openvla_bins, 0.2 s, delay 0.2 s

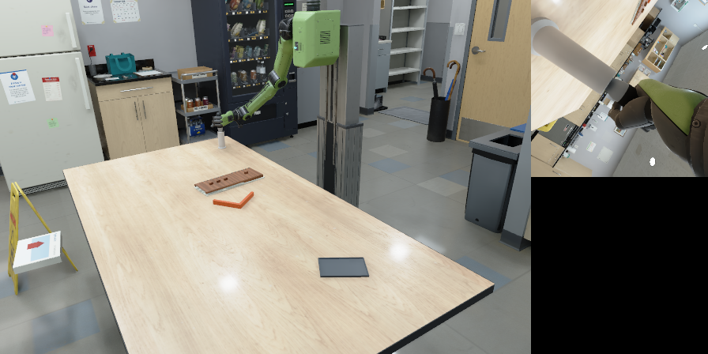R -323 -319 2344, -99 3 11, -9 42 -90, 0, tips 35 64 103, 20 38 67, 5 37 66, -9 36 59. Base. Camera 778, -4 -92 -40

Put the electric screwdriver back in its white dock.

128 128 129 128 128 128 0 128 128 128 128 128 128 128 128 128 128 128 128 128 128 128
